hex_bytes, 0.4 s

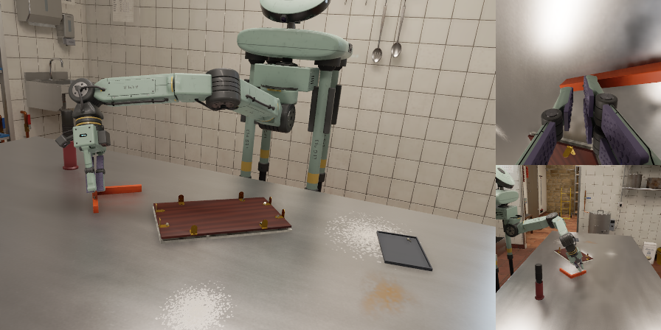R -368 347 879, 21 87 -44, 3 45 89, 11. Base. Camera 403, 2 29 96, 100 -8 0

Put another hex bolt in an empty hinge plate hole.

81B8197FE9597AC4ADE80800800800
